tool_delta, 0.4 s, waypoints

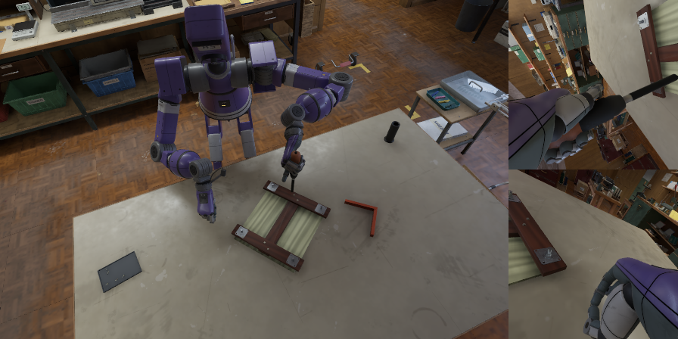R -221 1074 591, 9 100 -1, -4 -1 -100, 0, tips 18 39 105, 19 55 107, 6 44 64, -10 42 57. L 129 809 587, 60 36 -72, 79 -9 61, 0, tips 66 -95 79, 21 -30 73, 5 -26 65, -11 -25 60. Base. Camera 1119, -4 79 61, 100 5 0

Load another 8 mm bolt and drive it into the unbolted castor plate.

R514497432498491447500t500502499i501496498m500500500r500499501 L500449489514512504500t499499501i500500496m500497495r500497495 B500500500
